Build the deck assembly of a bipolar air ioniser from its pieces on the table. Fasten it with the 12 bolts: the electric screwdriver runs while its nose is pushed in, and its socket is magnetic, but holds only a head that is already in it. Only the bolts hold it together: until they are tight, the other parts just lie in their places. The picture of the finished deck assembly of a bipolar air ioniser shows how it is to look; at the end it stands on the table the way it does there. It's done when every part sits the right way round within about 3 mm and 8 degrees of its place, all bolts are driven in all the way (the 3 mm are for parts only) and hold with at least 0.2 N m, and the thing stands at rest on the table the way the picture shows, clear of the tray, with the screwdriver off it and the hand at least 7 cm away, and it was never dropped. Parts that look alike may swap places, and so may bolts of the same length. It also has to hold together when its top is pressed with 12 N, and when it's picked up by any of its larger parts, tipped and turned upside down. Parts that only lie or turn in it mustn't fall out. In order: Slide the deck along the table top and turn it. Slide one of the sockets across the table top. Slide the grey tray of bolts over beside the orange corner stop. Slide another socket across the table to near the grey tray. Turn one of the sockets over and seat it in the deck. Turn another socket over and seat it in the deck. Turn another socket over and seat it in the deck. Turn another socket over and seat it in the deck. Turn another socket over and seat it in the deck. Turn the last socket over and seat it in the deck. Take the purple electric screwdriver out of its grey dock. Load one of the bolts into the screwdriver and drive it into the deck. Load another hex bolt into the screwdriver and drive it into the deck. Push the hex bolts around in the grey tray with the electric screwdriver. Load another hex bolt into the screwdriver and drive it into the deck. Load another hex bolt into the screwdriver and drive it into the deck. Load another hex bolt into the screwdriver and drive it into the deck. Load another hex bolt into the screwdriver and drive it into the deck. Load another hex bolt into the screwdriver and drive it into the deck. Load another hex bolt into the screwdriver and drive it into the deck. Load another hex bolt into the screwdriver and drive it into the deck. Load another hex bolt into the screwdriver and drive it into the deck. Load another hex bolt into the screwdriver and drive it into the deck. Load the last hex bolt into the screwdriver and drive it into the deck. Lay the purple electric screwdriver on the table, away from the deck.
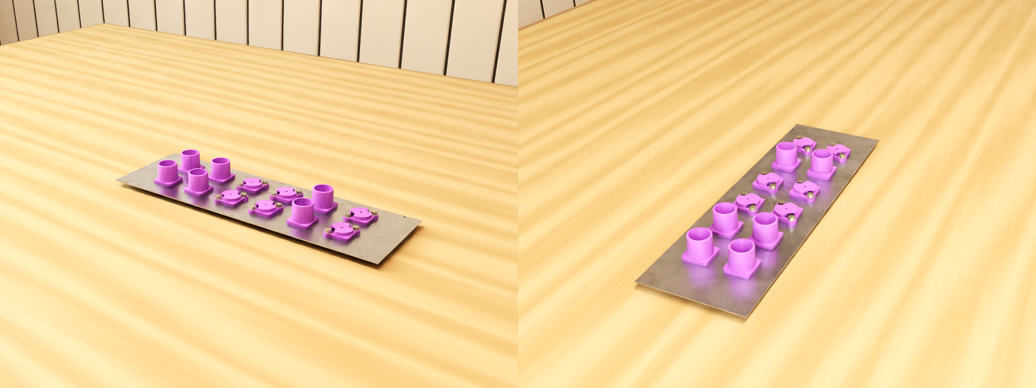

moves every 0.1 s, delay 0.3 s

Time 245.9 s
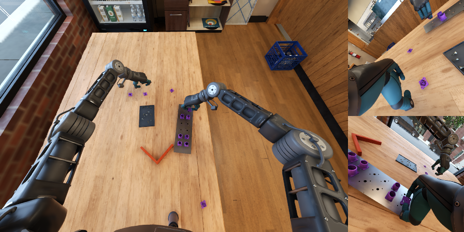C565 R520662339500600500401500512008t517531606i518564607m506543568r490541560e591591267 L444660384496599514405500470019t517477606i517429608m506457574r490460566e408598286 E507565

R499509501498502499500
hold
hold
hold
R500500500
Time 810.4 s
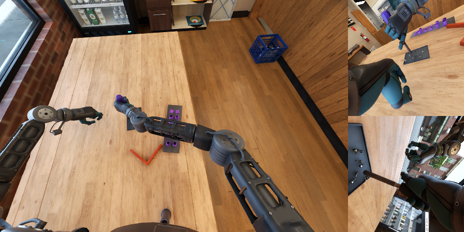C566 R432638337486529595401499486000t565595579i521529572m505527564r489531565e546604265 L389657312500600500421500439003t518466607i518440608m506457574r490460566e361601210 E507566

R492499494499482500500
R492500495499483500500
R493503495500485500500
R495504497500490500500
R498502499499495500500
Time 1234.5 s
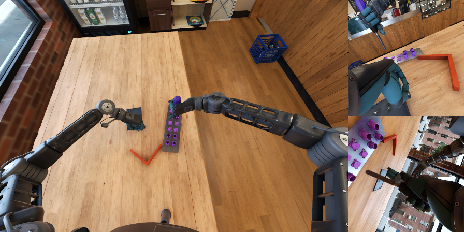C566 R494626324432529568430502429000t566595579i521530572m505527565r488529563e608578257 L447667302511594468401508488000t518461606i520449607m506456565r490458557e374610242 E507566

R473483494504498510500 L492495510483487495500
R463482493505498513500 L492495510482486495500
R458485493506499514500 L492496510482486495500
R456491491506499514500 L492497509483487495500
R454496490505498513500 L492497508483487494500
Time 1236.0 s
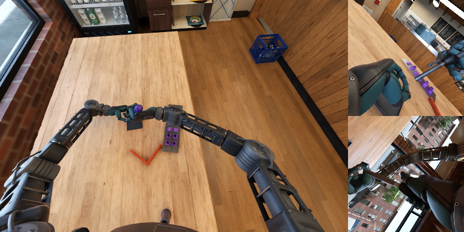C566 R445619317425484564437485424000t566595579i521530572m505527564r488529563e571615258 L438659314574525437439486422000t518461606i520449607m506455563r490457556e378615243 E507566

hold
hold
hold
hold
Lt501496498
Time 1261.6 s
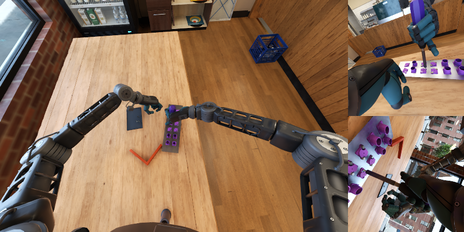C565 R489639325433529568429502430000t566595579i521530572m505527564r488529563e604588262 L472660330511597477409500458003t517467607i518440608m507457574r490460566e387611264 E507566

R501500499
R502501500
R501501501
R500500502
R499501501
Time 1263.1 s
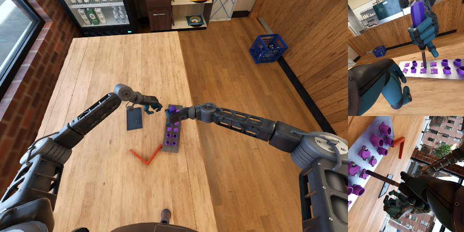C565 R489640325433529568429502430000t566595579i521530572m505527564r488529563e604588262 L472660330511597477409500458003t517467607i518440608m507457574r490460566e387611264 E507566

hold
R501500500
R501500500
hold
R500500500
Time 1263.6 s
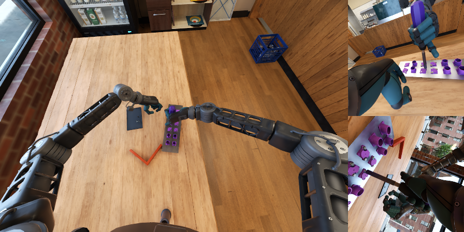C565 R489640325433529568429502430000t566595579i521530572m505527564r488529563e604588262 L472660330511597477409500458003t517467607i518440608m507457574r490460566e387611264 E507566

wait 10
R501500501
hold
R500500500
R500500499
R501500499
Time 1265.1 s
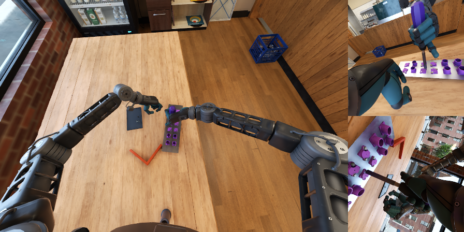C565 R489641325433529568429502430000t566595579i521530572m505527564r488529563e604589261 L472660330511597477409500458003t517467607i518440608m507457574r490460566e387611264 E507566

R502500500
R502500501
R501500502
R499500502499500499500
R498500500
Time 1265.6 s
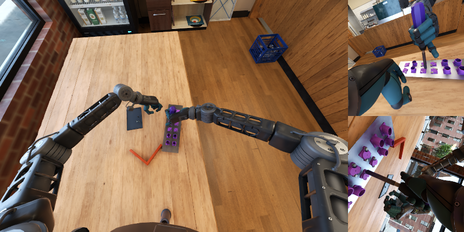C565 R489641325433529568429502430000t566595579i521530572m505527564r488529563e604589261 L472660330511597477409500458003t517467607i518440608m507457574r490460566e387611264 E507566

hold
R500499498
R501499498
R501500500
hold
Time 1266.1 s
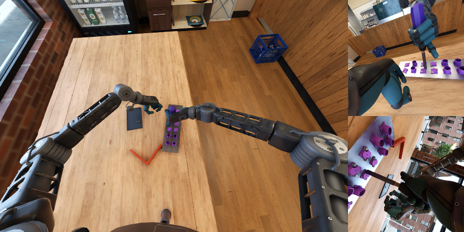C565 R489641325433530568429502430000t566595579i521530572m505527564r488529563e604589261 L472660330511597477409500458003t517467607i518440608m507457574r490460566e387611264 E507566

hold
R500500500
hold
hold
hold
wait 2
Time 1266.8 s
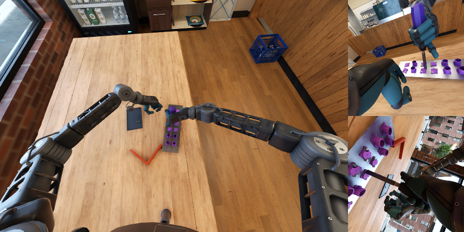C565 R489641325433529568429502430000t566595579i521530572m505527564r488529563e604589261 L472660330511597477409500458003t517467607i518440608m507457574r490460566e387611264 E507566

hold
R500501500
R500502500
R500504500
R500505500e498501501
R500505500
R500505500
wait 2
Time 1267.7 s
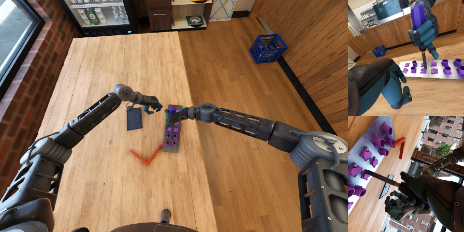C566 R490643327433530568430502429000t566595579i521530572m505527564r488529563e605589264 L473661332511597477410500457003t517467607i518440608m507457574r490460566e389612265 E507566

R500505499
hold
hold
hold
hold
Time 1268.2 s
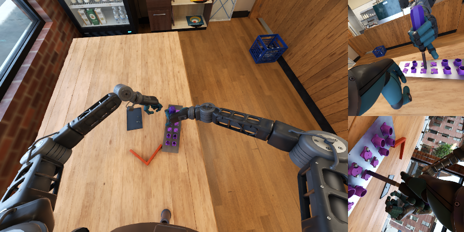C566 R490644327433531567430502429000t566595579i521530572m505527564r488529563e605590264 L473661332511597477410500457003t517467607i518440608m507457574r490460566e389612265 E507566

hold
hold
R500505499
hold
hold
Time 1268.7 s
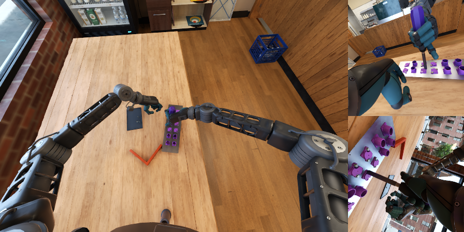C566 R490644327433531567430502429000t566595579i521530572m505527564r488529563e605590264 L473661332511597477410500457003t517467607i518440608m507457574r490460566e389612265 E507566

hold
hold
hold
hold
hold
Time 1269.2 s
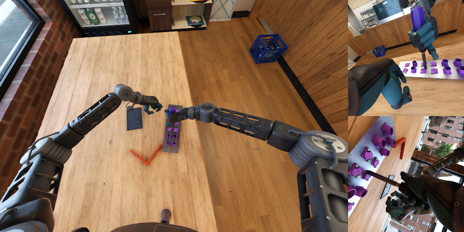C566 R490644327433531567430502429000t566595579i521530572m505527564r488529563e605590264 L473661332511597477410500457003t517467607i518440608m507457574r490460566e389612265 E507566

hold
hold
R500505500
hold
R500504499
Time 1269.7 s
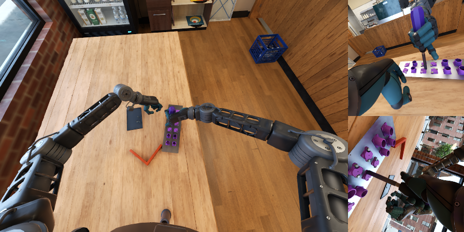C566 R490644327433531567430502429000t566595579i521530572m505527564r488529563e605590264 L473661332511597477410500457003t517467607i518440608m507457574r490460566e389612265 E507566

R500504499
hold
R500505499
hold
hold
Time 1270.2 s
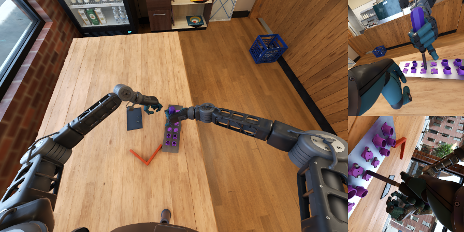C566 R490644327433531567430502429000t566595579i521530572m505527564r488529563e605590264 L473661332511597477410500457003t517467607i518440608m507457574r490460566e389612265 E507566

hold
hold
hold
hold
hold
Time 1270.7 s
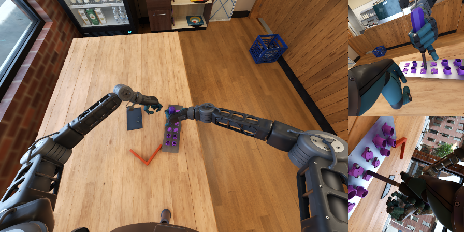C566 R490644327433531567430502429000t566595579i521530572m505527564r488529563e605590264 L473661332511597477410500457003t517467607i518440608m507457574r490460566e389612265 E507566

hold
hold
R501502499
R501501499
R501500499
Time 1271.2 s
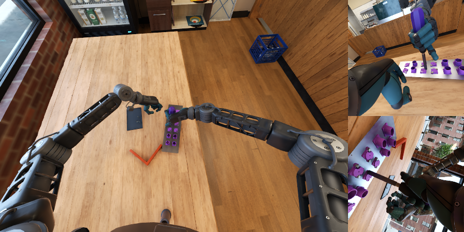C566 R490645327433531567430502429000t566595579i521530572m505527565r488529563e605590264 L473661332511597477410500457003t517467607i518440608m507457574r490460566e389612265 E507566

R501499499
hold
hold
hold
hold
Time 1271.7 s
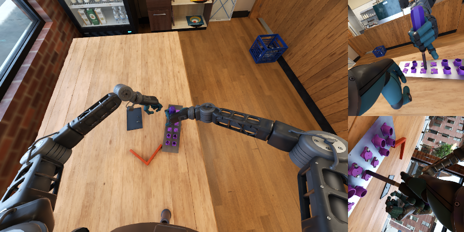C566 R490644327433530568430502429000t566595579i521530572m505527565r488529563e605590264 L473661332511597477410500457003t517467607i518440608m507457574r490460566e389612265 E507566

hold
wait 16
R500500499 L497500500500501500500t500507500i499493500
L487500503501503501500
L477499506503505503500i499494500
R501499499 L473498508503505503500t499509501i499491499
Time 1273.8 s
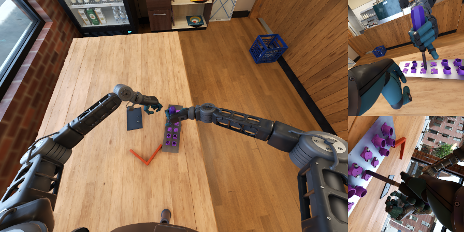C566 R490644326433530568430502429000t566595579i521530572m505527565r488529563e605590264 L473661332511597477409500458006t517468607i518438608m507457574r490460566e389612265 E507566

R501499500499500500500 L473497508503506503500t499507500i499494500
R501500506495500501500 L472498507503506503500t497513505i498487505
R502501511489500501500 L470499507503506503500t499505500i499494500
R502502515486500501500 L465500508504507504500t499508507i499488511
R502504517484500501500 L461501509505508504500t500507508
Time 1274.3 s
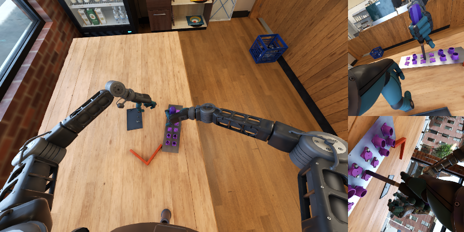C566 R491644327433531567430500429000t566595579i521530572m505527565r488529563e605590264 L459660336504598481406498467026t516482608i516425610m507457574r490460566e386609264 E507566

R502505518483500501500 L456503510505509505500t500512513i500490512
R502505517484501501500 L453505512505510505500t500508509i500497505
R503503513488501501500e487496508 L452506513505510505500t501506505i500495503
R503499508492500501500 L453508512505510505500t501503502
R502495503 L459508510505509505500t501503501
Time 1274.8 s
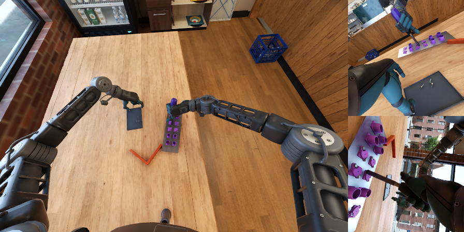C566 R490645329432547556430478432000t566595579i521530572m505527565r488529563e595586264 L434660335494599490402492482049t515496622i515409624m507457574r490460566e379603257 E507566

R502491499 L468507508504507504500
R501483497504500499500 L483504504t499501500
R500476497509500498500 L495501502
R498475493512500498500
R498478487513500497500
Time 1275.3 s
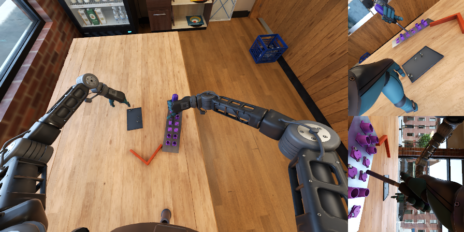C566 R491642331431549554430474434000t566595579i521530572m505527565r488529563e595583265 L415663340487599499401487495054t516500625i515406625m507457574r490460566e378601257 E507566

R496481483514500497500
R495483482514499498500
R495487483513499498500
R496489486510500498500 L500500500
R498493492505500499500
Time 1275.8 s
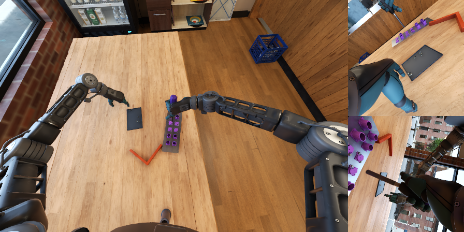C566 R489630324433536565429495429000t566595579i521530572m505527565r488529563e603578261 L415663340486599499401486495054t515500624i515406625m507457574r490460566e378601257 E507566

hold
hold
R500500500
hold
hold
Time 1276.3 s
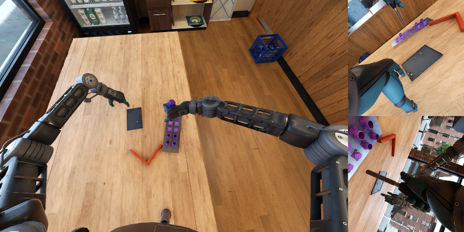C566 R488627321433531568429503429000t566595579i521530572m505527565r488529563e606577259 L415663340486599499401486495054t515500624i515406625m507457574r490460566e378601257 E507566

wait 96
L501501499
L501503498
L501504497
L501504497
L501504497
L501503496
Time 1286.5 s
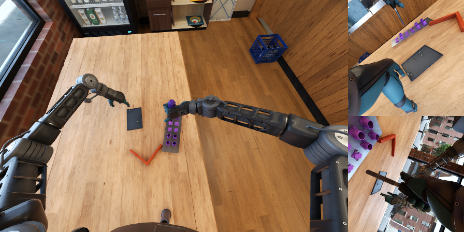C566 R488627320433531568429503429000t566595579i521530572m505527565r488529563e606578259 L415664340486599499401486495054t515500624i515406625m507457574r490460566e378601256 E507566

L501504496
L501504497
L501505499
L500505500
L500504500
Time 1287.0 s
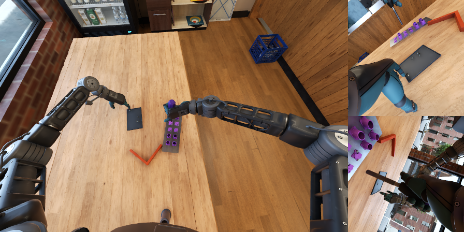C566 R488627320433531568429503429000t566595579i521530572m505527565r488529563e606578259 L416666338486599499401486495054t515500624i515406625m507457574r490460566e377602255 E507566

L499503500
L499502500
L500502500
hold
L500500500
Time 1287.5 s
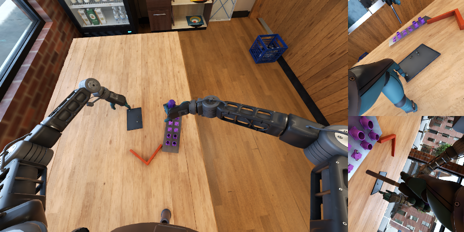C566 R488627320433531568429503429000t566595579i521530572m505527565r488529563e606578259 L415668338486599499401486495054t515500624i515406625m507457574r490460566e378603255 E507566

hold
hold
Li501500501
hold
hold
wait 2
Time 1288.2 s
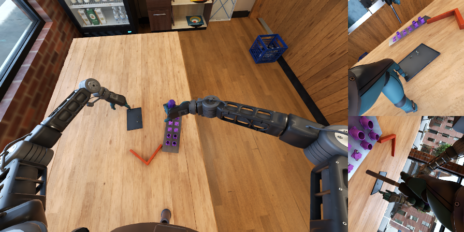C566 R488627320433531568429503429000t566595579i521530572m505527565r488529563e606578259 L416669338486599499401486495054t515500624i515406626m507457574r490460566e378603255 E507566

L500501496
L500502491501501501500
L499502487
L499500487
L499499492
L500500497
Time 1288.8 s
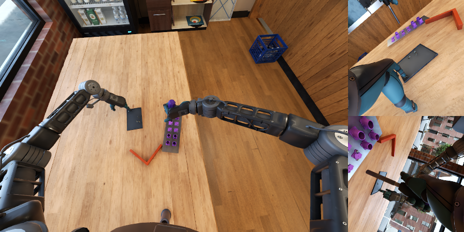C566 R490629326433531568430503429000t566595579i521530572m505527565r488529563e608580265 L417671340486599500401486495054t515500624i516406626m507457574r490460566e377604258 E507566

hold
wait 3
L500497501t500496500i499504499
L500489501t500491494i499510490
L501482501t500488486i500510487
L503485501499502499500t500489483i501511484
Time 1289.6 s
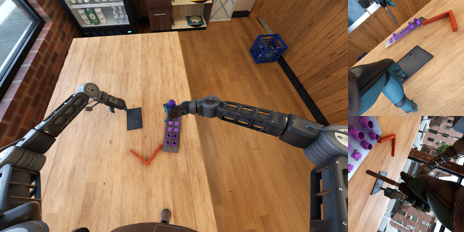C566 R488627320433531568429503429000t566595579i521530572m505527565r488529563e606578259 L415669332486599500401486496054t515500624i516406626m507457574r490460566e374602250 E507566

L505493502498504498500t501490488i502510491
L506497502498504499500t501488495i501511496
L507499502499504499500t501490498i501510499
L506500502499505499500t501490499i501512499
L506500503499505498500i501505500
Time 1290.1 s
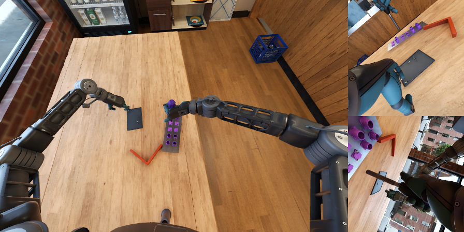C566 R488627320433531568429503429000t566595579i521530572m505527565r488529563e606578259 L417663333487599499401487499026t516482607i516425608m507457574r490460566e374601252 E507566

L507501503498505498500i501505500
L509503503498506498500t500495500i500503500
L512507504498508498500t500503500i501504499
L514511506497510497500t501496497i502510496m500500498r500500498
L515516506496511497500t502489494i503514492m500500497r500500497
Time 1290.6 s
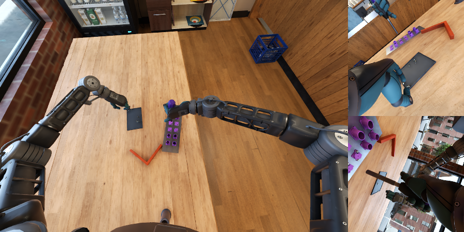C566 R488627320433531568429503429000t566595579i521530572m505527565r488529563e606578259 L420663334490599497401490509008t517470606i518438608m507457574r490460566e379603256 E507566

L514515506497510497500t501486494i502513493m500500497r500500497
L508509503498506499500t499501502i498492505m500500502r500500502
L502503501i497490505
hold
Lt500503502
